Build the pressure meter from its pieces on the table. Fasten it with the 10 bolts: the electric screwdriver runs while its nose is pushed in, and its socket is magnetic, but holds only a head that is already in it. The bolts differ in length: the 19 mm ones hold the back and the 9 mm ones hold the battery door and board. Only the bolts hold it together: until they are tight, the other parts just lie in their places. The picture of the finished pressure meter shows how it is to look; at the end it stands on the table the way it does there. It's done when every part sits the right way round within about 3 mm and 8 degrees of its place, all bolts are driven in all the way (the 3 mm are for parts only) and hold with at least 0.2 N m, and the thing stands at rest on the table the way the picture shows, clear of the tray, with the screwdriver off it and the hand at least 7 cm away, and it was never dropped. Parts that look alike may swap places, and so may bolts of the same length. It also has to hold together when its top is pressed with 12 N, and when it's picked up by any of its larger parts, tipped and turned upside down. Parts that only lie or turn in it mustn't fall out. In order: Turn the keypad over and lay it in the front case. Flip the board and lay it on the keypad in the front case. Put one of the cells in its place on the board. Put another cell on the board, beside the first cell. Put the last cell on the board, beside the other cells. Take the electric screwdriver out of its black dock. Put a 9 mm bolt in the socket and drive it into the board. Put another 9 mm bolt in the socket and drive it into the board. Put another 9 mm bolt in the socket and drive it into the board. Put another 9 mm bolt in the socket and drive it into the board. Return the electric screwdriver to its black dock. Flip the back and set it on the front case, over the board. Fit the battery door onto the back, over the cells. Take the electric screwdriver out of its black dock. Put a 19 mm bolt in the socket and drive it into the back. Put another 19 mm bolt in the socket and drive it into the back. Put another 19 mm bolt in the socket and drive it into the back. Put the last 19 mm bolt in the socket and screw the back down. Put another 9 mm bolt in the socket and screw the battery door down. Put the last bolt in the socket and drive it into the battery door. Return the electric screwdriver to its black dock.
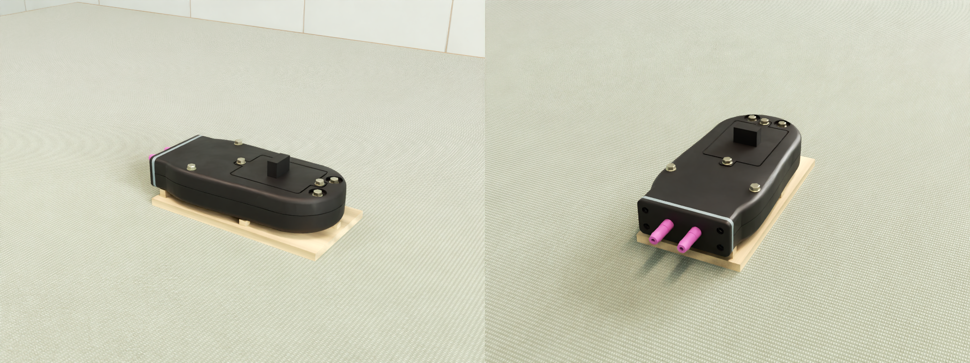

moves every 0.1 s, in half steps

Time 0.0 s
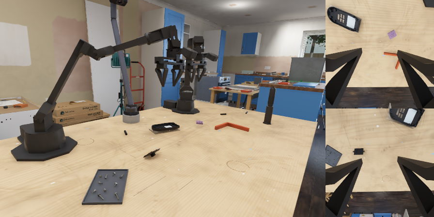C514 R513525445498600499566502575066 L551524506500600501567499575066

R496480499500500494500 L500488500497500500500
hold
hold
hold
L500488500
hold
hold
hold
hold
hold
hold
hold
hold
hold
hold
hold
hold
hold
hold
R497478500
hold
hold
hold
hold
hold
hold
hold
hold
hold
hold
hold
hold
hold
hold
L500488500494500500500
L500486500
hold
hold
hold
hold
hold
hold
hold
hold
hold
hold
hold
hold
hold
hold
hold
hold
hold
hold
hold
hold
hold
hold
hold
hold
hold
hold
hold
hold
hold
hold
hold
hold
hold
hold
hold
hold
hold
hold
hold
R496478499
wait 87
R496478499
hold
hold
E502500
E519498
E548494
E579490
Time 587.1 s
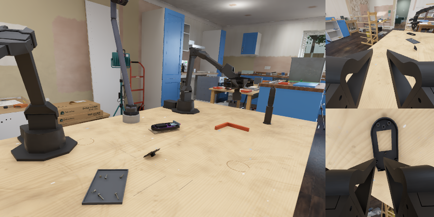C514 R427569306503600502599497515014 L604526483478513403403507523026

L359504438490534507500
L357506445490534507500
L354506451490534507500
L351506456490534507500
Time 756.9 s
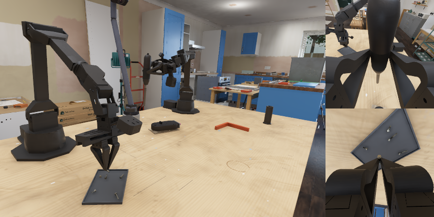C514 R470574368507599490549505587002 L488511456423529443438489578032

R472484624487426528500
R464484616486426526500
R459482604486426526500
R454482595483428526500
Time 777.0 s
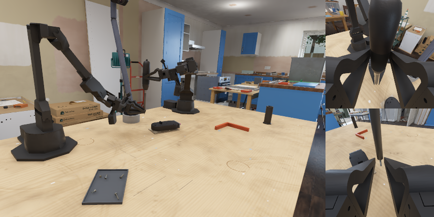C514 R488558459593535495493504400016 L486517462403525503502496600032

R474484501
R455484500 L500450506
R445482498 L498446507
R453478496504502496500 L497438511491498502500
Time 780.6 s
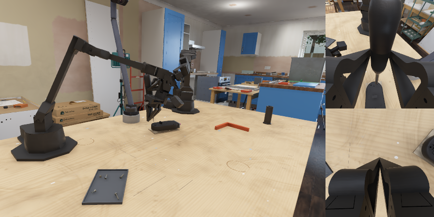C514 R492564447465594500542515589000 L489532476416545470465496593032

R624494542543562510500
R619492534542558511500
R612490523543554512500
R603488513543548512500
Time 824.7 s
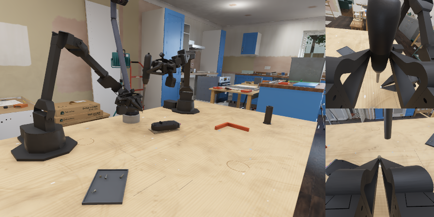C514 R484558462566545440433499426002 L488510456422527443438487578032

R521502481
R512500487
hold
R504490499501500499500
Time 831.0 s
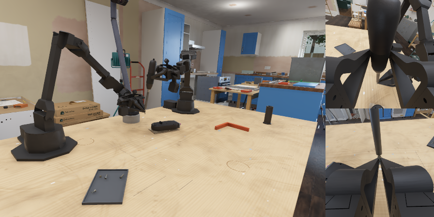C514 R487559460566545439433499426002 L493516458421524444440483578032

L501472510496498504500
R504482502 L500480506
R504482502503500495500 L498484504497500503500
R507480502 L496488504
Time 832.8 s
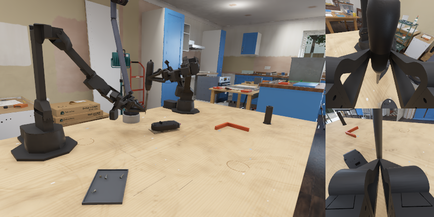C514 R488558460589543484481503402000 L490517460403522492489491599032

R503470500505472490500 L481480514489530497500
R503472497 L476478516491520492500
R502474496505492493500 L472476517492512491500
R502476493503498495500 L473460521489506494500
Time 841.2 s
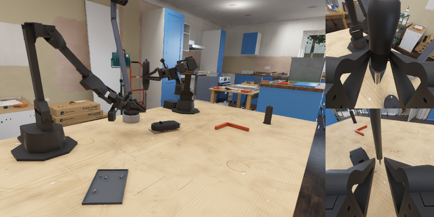C514 R488557459591542496494505400016 L486517461404528503502496600032

R452484500 L500450506
R446482500504500496484 L501446504
R467482500503504497500 L509440508493496504500
R497480503499512499500 L521428511491490505500
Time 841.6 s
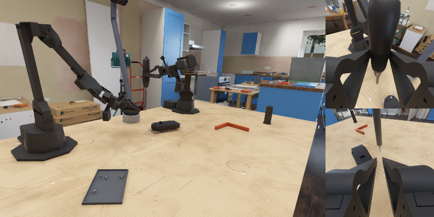C514 R482558460591542496493505400006 L487514461404528503502496600032

R533476500496524501500 L542422511493480504500
R561468499494536505500 L564410515490470504500
R579476499492546515500 L586410525490460501500
R587484498491554526500 L602428533492452500500
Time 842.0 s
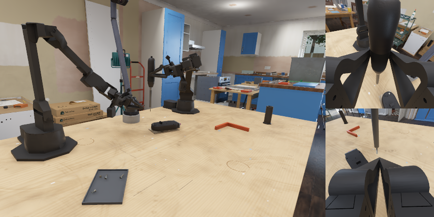C514 R488555459587545480478499402000 L494513460405529492490493599032

R580502506493554541500 L607454541497450497500
R573522518498552552500 L605476551499450496500
R560544537506542564500 L597496558502454493500
R552560555514532573500 L589510563502458493500
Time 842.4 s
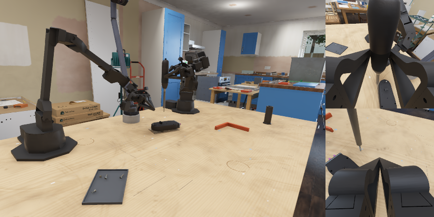C514 R499558461565563457455486412000 L510516465411533470464489593032

R543570566521520572500 L573516561500466494500
R533570570526510565500 L556518554499472496500
R524562559523506549500 L537512542497480497500
R519550545518502532500 L524506530494486500500
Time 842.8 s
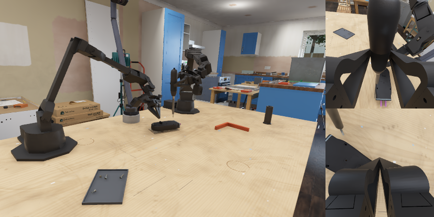C514 R504570470533586461456477413000 L520526472418539458450486585032

R514536528512502516500 L513504518496490501500
R512522516 L508508506497494503500
R508512506 L504500502497496503500
R506508500501500499500
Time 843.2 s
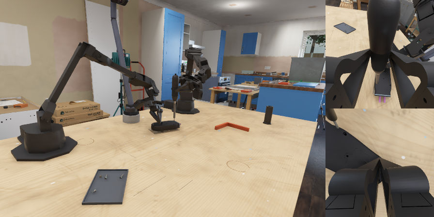C514 R504576473525590464457477413000 L521532474419540457447485584032

R504502499
hold
hold
hold
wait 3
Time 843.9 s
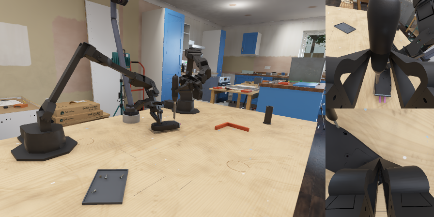C514 R504577473525590464457477413000 L521532474419540457447485584032

hold
hold
hold
hold
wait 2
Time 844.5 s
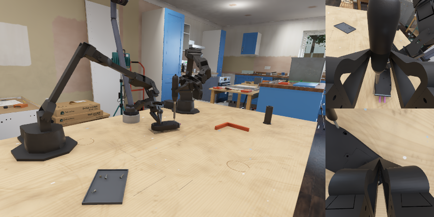C514 R504577473525590464457477413000 L521532474419540457447485584032

hold
hold
hold
hold
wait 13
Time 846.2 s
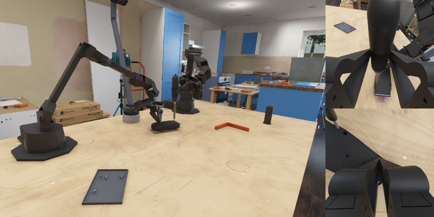C514 R505577473526590464457477413000 L521532474419540457447484584032

hold
R501498499500500500500
hold
hold
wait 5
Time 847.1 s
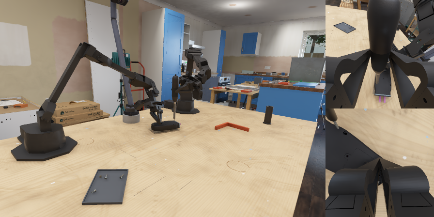C514 R505577473526590464457477413000 L521533474419540457447484584032

hold
hold
hold
hold
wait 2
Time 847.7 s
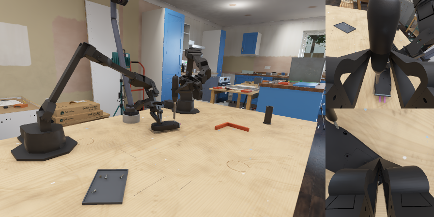C514 R505577473526590464457477413000 L521533474419540457447484584032

hold
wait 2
L503484497496498504500
L504488499495498507500
L507494499494496508500
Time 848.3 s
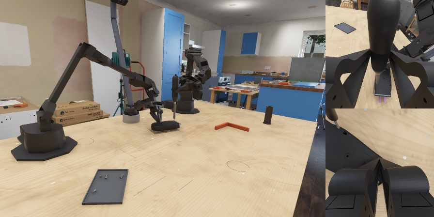C514 R505577473526590464457477413000 L521532474419540456447485584032

L504498499
L501500499
L499498499
L496496498
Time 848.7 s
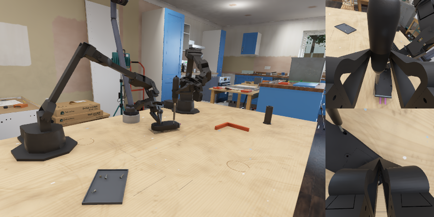C514 R505577473526590464457477413000 L522534474419537455447484583032

L496496498
L496496498497500503500
L494496500
L496492498
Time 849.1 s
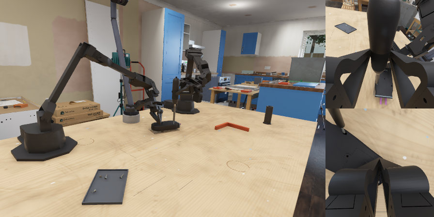C514 R505577473526590464457477413000 L522535474419537455447485583032

L496486496494500503500
L496482493
L498482491493500501500
hold
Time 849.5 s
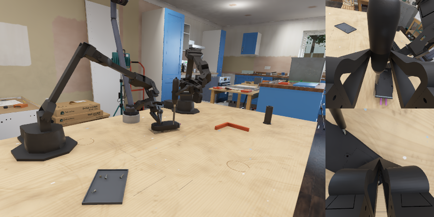C514 R505577473526590464457477413000 L522536473419537455447484583032

L499478490
L500472494490500501500
L500464503487498501500
L502458511482498500500
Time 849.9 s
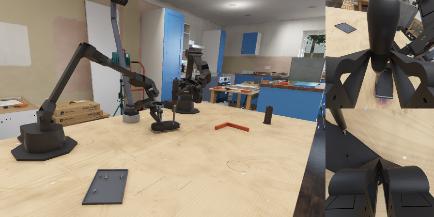C514 R505577473526590464457477413000 L522536473419537455447485583032

L502456520479498500500
L503454527476498500500
L501452528476498500500
L503452527474498501500
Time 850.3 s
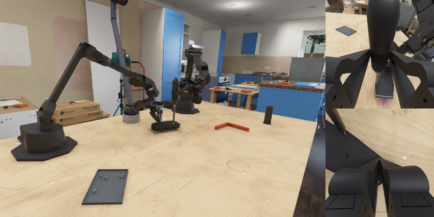C514 R505577473526590464457477413000 L522536476419535453447490584032

L503456527476498503500
L504458523477496502500
L505458520480496502500
L503458516
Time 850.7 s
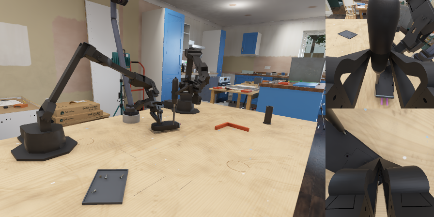C514 R505577473526590464457477413000 L522536480419531450447497585032

hold
L503458506489498502500
hold
hold
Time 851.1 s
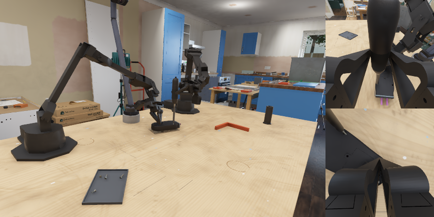C514 R505577473526590464457477413000 L522536480419530450447498585032

hold
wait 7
L501460504
R500500497 L503472503493498504500
R499502499 L501488501496498504500
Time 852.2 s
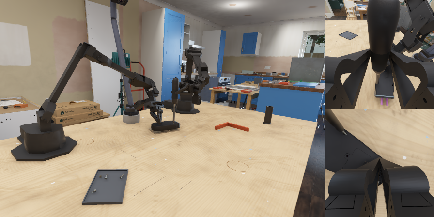C514 R505577473526590464457477413000 L522536480419530450447498585032

R497506497 L500496500
R496508498500500503500 L500502500498500504500
R493512498 L500510500501500501500
R492514500501502504500 L500520503504502499500
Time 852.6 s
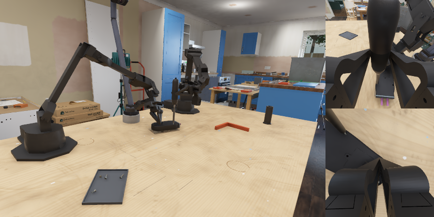C514 R505577473526590464457477413000 L522538480419530450447498585032

R492516500 L501522504506502497500
L503528506
L502532509507502496500
L504536510507502493500
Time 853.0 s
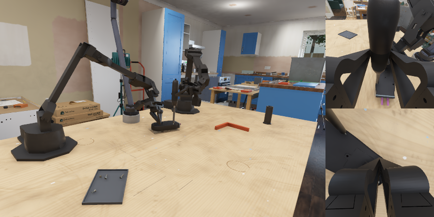C514 R505577473526590464457477413000 L522539480419530450447498585032

L504542510510500493500
L505546512512500492500
L505550512
hold
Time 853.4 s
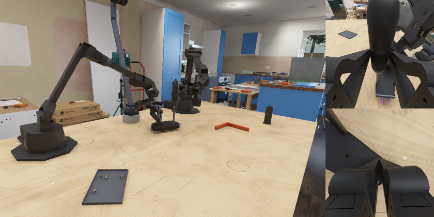C514 R505577473526590464457477413000 L522539480419530450447498585032

L505550512512502492500
hold
hold
L505550512
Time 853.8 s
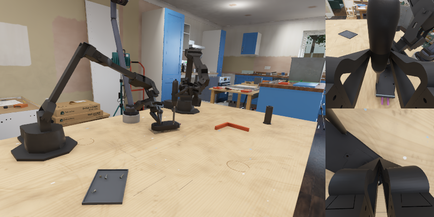C514 R505577473526590464457477413000 L522539480419530450447498585032

hold
L504552510
hold
hold
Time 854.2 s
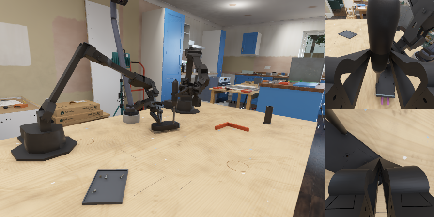C514 R505577473526590464457477413000 L522539480419530450447498585032

hold
L504552510
hold
hold
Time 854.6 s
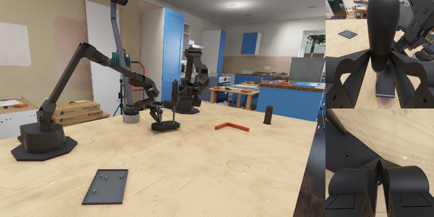C514 R505577473526590464457477413000 L522539480419531450447499585032

L505554512
hold
hold
hold
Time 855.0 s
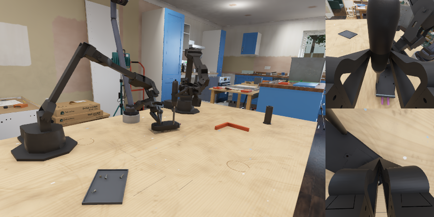C514 R505577473526590464457477413000 L522539480419531450447499585032

L507554510
hold
hold
L507556510
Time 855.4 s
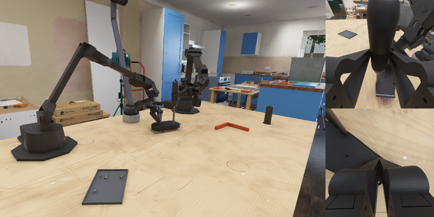C514 R505577473526590464457477413000 L522540480419531450447499585032

hold
hold
L505556509
hold
